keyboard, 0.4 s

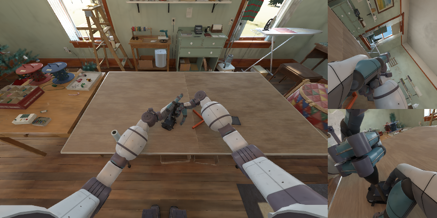R 88 690 462, -33 67 -67, -85 11 52, 46, tips 21 12 152, 21 103 153, 9 54 93. L 145 531 436, 93 -16 -34, -35 -2 -94, 0, tips 87 -116 98, 31 -46 92, 7 -42 82. Base. Head 0 50. Camera 1491, 0 77 64, 100 0 0

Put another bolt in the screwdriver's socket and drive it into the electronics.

R> z4 L> a1 r14
